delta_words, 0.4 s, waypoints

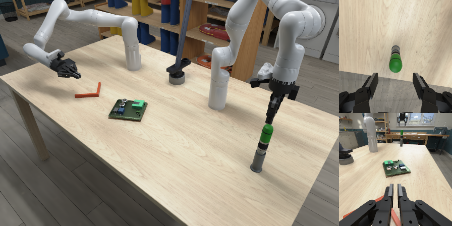R -505 692 1247, 87 24 -43, -44 0 -90, 8. L 356 550 718, -1 100 0, 52 1 86, 66. Camera 831, 0 61 80, 100 0 0

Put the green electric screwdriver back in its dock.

R open 1 L up 3 near 1 tipaway 0
